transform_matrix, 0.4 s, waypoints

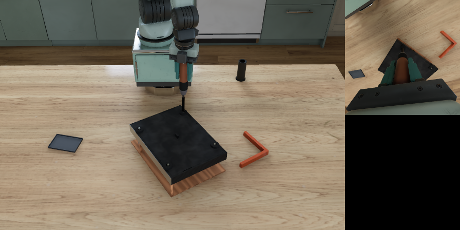R 328 84 271, 0 -1 -100, 23 97 -1, 32. Camera 1460 63 1033, -77 -1 -64, -1 100 -1
matrix: -0.972 0.233 0.000 0.328 0.233 0.972 -0.006 0.084 -0.002 -0.006 -1.000 0.271; gripper: 0.032

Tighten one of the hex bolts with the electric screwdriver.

matrix: -0.993 -0.121 -0.002 0.330 -0.121 0.993 -0.002 0.084 0.002 -0.002 -1.000 0.271; gripper: 0.000
